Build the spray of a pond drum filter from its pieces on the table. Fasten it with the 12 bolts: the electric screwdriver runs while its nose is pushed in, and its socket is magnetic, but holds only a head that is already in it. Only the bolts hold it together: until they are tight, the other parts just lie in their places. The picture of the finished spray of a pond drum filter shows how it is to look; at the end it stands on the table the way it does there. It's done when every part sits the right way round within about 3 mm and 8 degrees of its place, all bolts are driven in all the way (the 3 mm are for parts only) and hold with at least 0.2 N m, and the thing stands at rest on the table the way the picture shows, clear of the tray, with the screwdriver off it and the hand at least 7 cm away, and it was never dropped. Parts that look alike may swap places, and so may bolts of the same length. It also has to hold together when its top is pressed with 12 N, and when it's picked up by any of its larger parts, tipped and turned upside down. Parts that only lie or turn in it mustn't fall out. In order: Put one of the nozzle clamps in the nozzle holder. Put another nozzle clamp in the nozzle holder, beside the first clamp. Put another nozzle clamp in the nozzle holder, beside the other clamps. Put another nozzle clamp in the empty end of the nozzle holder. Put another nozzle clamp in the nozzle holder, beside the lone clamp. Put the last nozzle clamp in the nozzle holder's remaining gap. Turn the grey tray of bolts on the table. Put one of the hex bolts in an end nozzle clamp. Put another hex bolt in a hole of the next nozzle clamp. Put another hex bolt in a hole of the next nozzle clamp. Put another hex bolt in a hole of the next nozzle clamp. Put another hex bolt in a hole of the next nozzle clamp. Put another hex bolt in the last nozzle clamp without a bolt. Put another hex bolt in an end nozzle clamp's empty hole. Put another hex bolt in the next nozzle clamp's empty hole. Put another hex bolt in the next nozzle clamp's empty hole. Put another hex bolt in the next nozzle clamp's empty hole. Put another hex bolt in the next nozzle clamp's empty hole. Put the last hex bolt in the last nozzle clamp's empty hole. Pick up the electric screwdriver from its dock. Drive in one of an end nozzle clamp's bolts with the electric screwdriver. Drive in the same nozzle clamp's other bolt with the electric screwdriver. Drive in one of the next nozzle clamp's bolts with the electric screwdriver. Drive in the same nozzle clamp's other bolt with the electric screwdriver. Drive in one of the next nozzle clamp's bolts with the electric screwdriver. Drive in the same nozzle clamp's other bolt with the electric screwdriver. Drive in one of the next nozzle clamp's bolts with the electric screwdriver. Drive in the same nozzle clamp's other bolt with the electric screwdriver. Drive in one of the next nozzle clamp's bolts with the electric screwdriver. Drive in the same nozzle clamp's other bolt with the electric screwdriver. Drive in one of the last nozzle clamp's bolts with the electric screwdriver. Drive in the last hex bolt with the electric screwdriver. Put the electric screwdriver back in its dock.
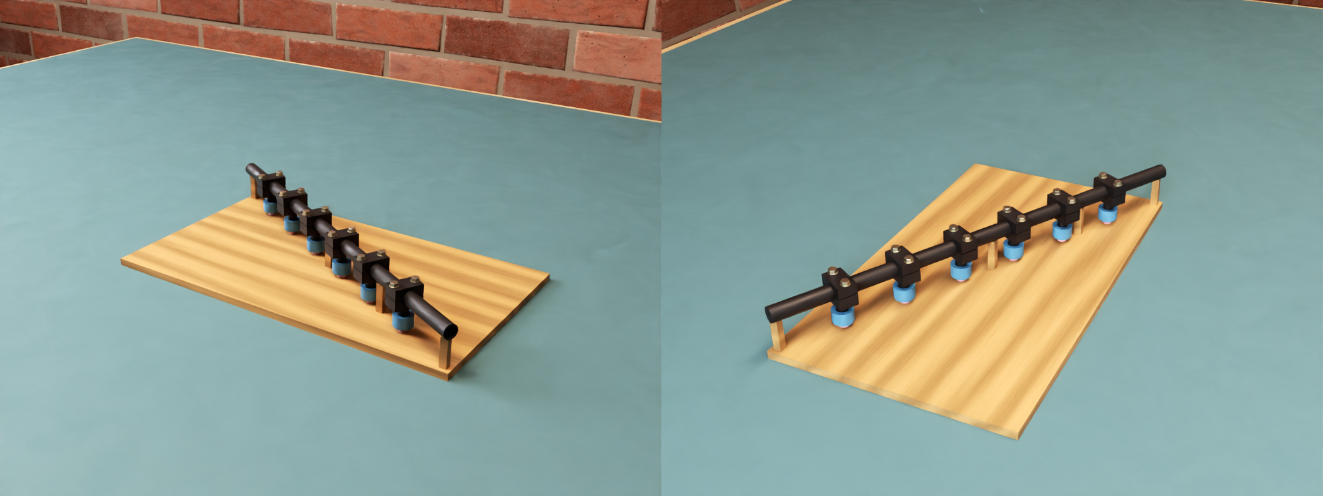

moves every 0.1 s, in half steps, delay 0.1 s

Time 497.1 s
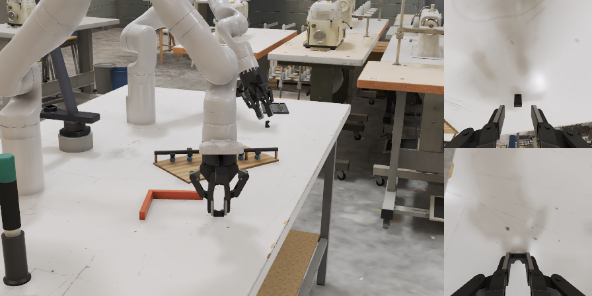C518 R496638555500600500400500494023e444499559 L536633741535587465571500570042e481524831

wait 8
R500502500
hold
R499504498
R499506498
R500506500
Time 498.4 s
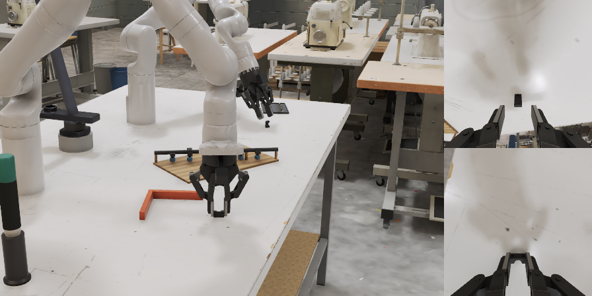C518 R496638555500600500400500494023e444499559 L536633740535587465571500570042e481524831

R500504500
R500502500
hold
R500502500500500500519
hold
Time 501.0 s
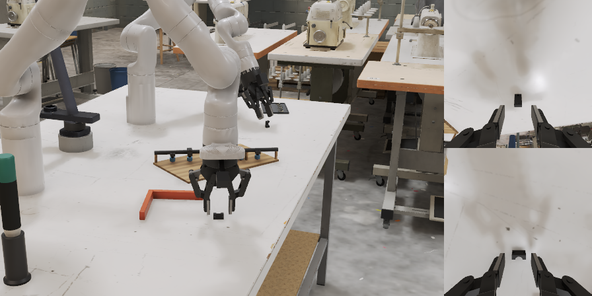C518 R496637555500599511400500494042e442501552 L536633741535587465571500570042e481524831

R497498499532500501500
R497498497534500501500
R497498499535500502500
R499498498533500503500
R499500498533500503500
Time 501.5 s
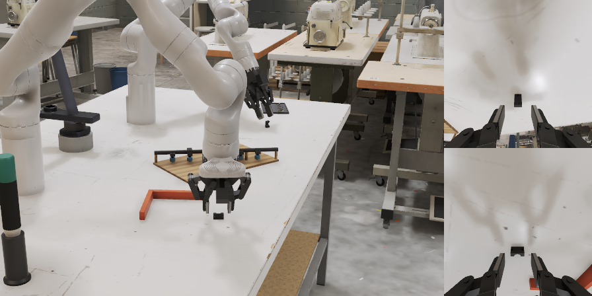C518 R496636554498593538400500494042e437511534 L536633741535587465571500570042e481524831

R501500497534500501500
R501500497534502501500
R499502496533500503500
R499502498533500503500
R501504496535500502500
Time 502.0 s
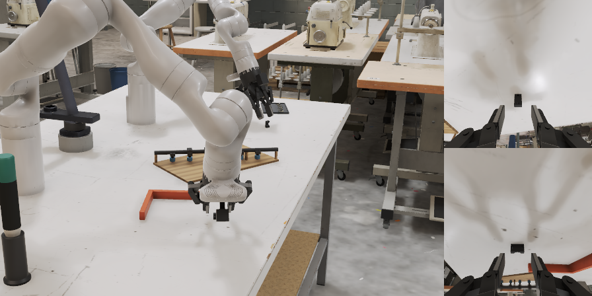C518 R496636553497578562400500494042e435527519 L536633741535587465571500570042e481524831

R502504495534500501500
R501504496533500503500
R502502499529500503500
R500502500524500502500
R500504500520500501500
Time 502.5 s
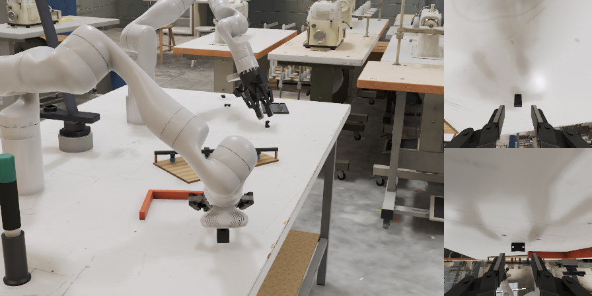C518 R496636552496558581400501495042e436548511 L536633740535587465571500570042e481524831

R501504502515500501500
R501502502509500501500
hold
R500500500
hold
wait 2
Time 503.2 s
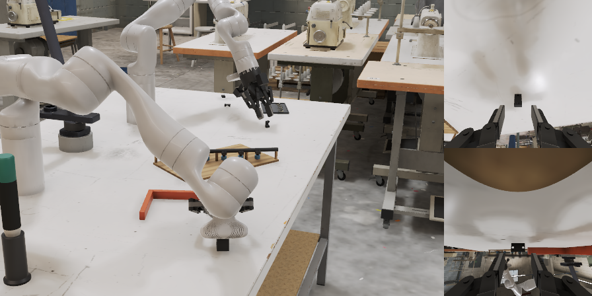C518 R496636552496551586400500495042e437557509 L536633741535587465571500570042e481524831

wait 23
R500502500
R500504500
R499508498
R499510498
R499510498
R500508500
R500506500
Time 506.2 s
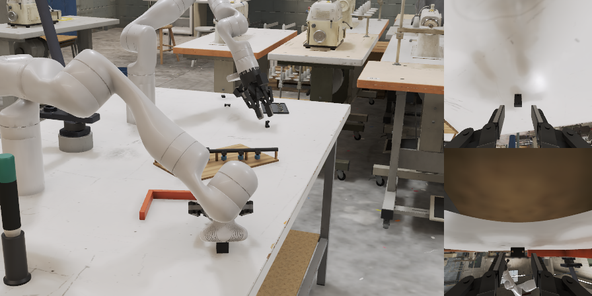C518 R496638552496551586400501495042e437559509 L536633741535587465571500570042e481524831

hold
hold
R500500500500500500470
hold
hold
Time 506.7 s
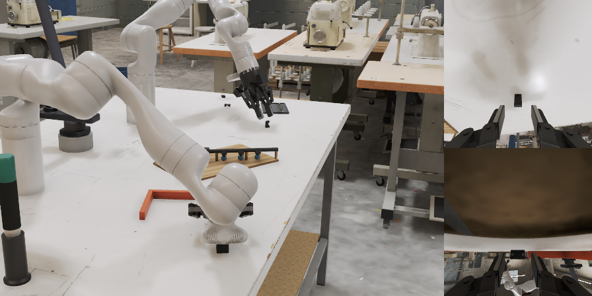C518 R496639552496551586400501495041e437559509 L536633741535587465571500570042e481524831

hold
hold
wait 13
R498496501
R499492503
R498484505
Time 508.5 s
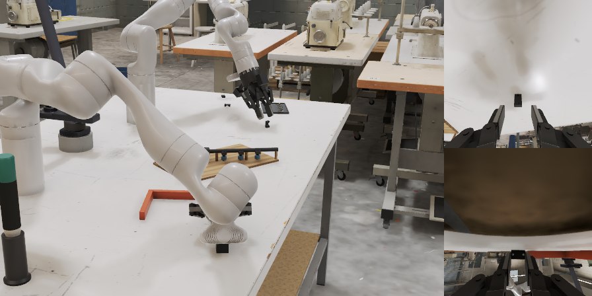C518 R496638552496551586400500495022e437559509 L536633741535587465571500570042e481524831

R496476508496504499500
R495470515491508499500
R494468525487514498500e468406505
R492474537483516500500
R491478539479520501500e466384525
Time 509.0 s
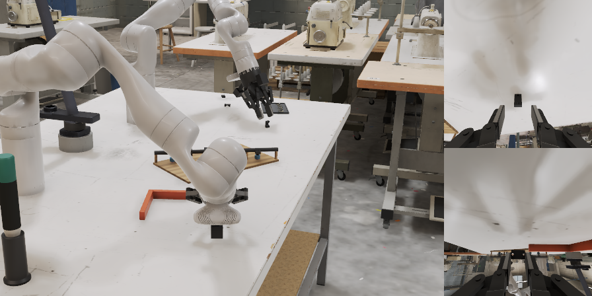C518 R495632557502556583400501501022e432546509 L536633741535587465571500570042e481524831

R487484541477522502500
R486486543475524502500
R485486546476524504500
R486484550474524505500
R483484553473526508500
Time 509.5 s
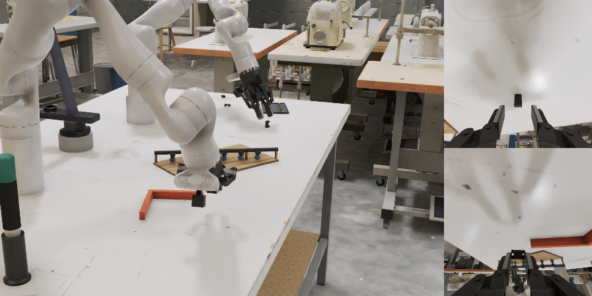C518 R492628568515572568402500521022e424519518 L536633741535587465571500570042e481524831

R481486554473526508500
R481490554473526508500
R482490555474528509500
R481486554474526511500
R484488550475524513500
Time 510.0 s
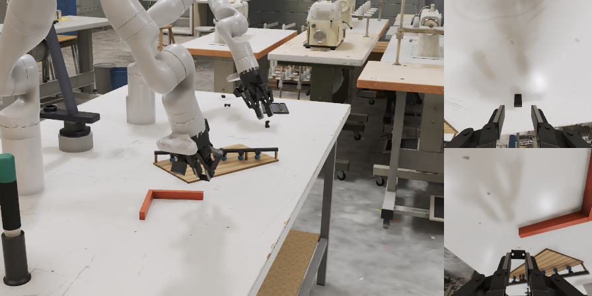C518 R487625582522587545410500544022e422495539 L536633741535587465571500570042e481524831

R488490549477524513500
R489492546479522512500
R490494542481520511500
R489496540483518512500
R489496540483518512500
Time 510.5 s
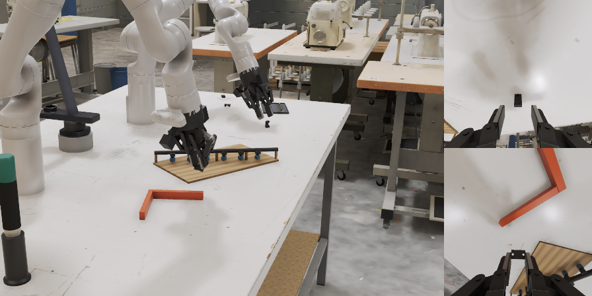C518 R484623594519595524421500561022e425482569 L536633741535587465571500570042e481524831

R488496538483518512500
R488496538484518514500
R488496538486518514500
R487496541486518514500e504500594
R485498541485518516500e505506602
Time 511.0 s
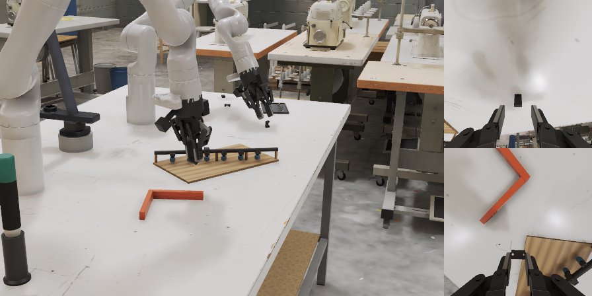C518 R481622604511599510432500573022e427479593 L536633740535587465571500570042e481524831

R485498546483520519500e505514609
R482500551484522521500e509522609
R480502558485524522500
R481502560483526525500
R479504561484526527500
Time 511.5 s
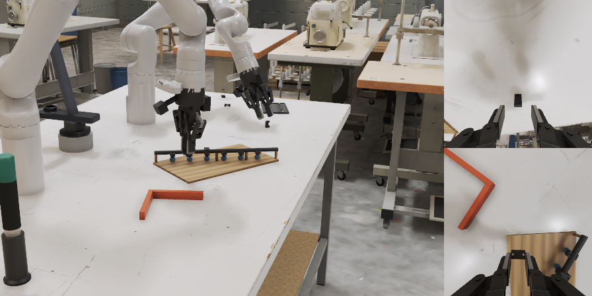C518 R476622617495600496448500586022e428482618 L536633740535587465571500570042e481524831

R477504561487526528500
R479504561489526527500
R480502558490526527500
R483504555493526528500
R483506553496526529500
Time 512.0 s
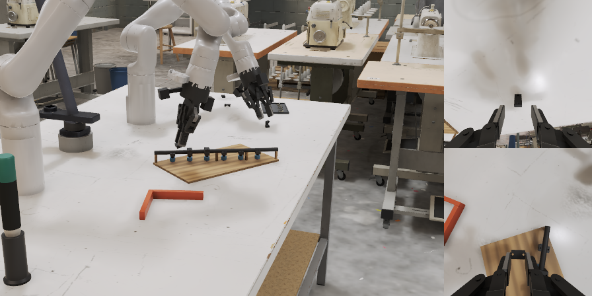C518 R471622633471595489470501595022e435493634 L536633740535587465571500570042e481524831

R483512548497524527500
R485516541497520522500
R489520529499514515500
R493522517500508511500
R497518510500504506500
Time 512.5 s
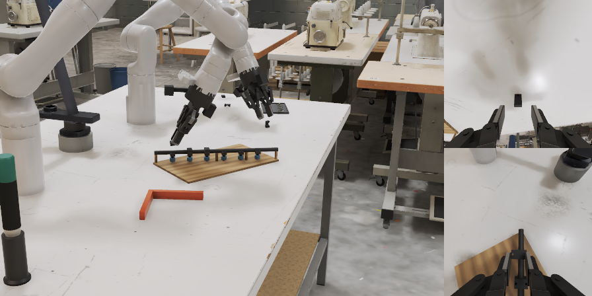C518 R468625643452588493486501599022e445504640 L536633741535587465571500570042e481524831

R498514505
R501506502
hold
hold
hold
hold
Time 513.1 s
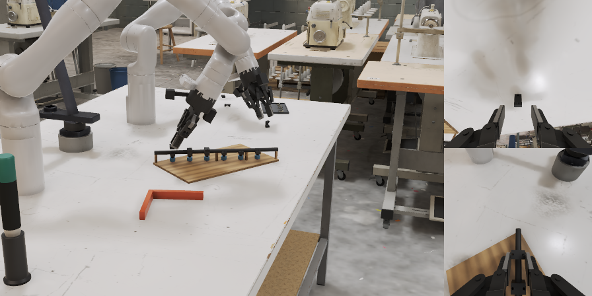C518 R467627644451587494488500599022e448507640 L536633741535587465571500570042e481524831

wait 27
R500504500
R500508500
R500512500501498502500
R500512500
R500510500500498500500
R498508501
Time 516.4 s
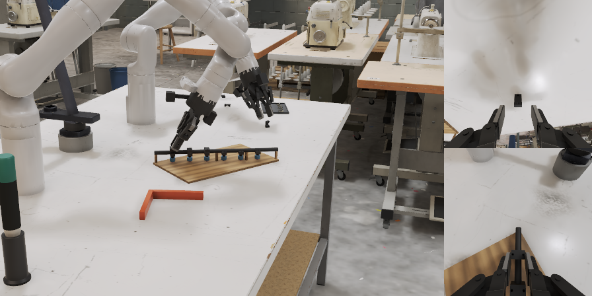C518 R467629644450586493487500599022e449509641 L536633740535587465571500570042e481524831

R498506501
R500504500
hold
hold
hold
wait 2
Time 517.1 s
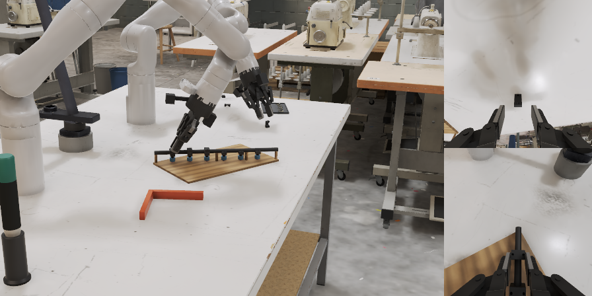C518 R467631644450586493486500599022e449509641 L536633741535587465571500570042e481524831

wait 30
R500500500500500500515
R500500500500500500512
hold
hold
hold
hold
hold
hold
hold
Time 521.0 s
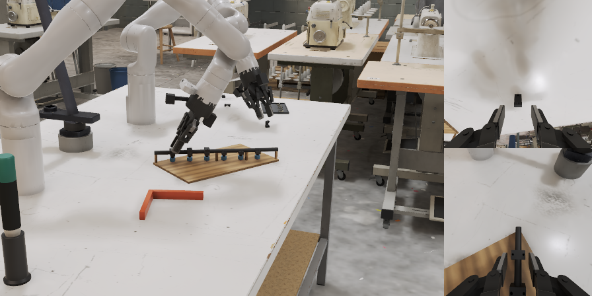C518 R467631644450586493486500599034e449509641 L536633741535587465571500570042e481524831

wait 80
L500502500
L500506500
L500512500
L500520500
L500524500
L498518501
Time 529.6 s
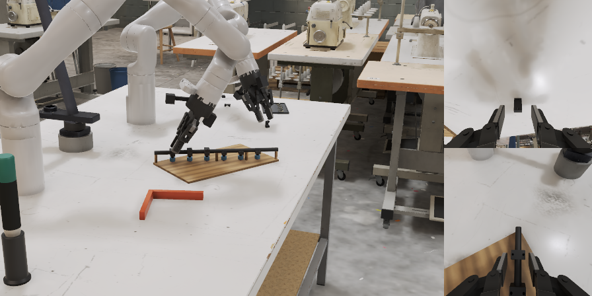C518 R467631644450586493486500599034e449509641 L536636741535587465571500570042e482527832

L498510501
L500504500
Le499510504
hold
hold
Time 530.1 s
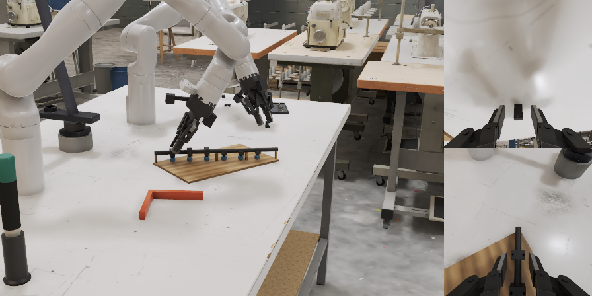C518 R467631644450586493486500599034e449509641 L536638740535587465571500570042e484530833

L500500500500500500464
hold
hold
hold
hold
hold
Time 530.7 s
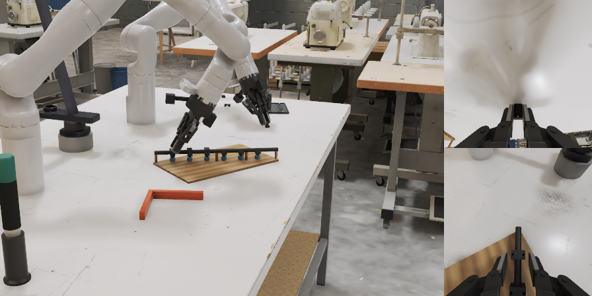C518 R467631644450586493486500599034e449509641 L536638740535587465571500570013e483531833

hold
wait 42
R500496500 L500496500
R499490498 L500492500
R498482494 L500488500503496503500
R498474488 L501486497506492506500
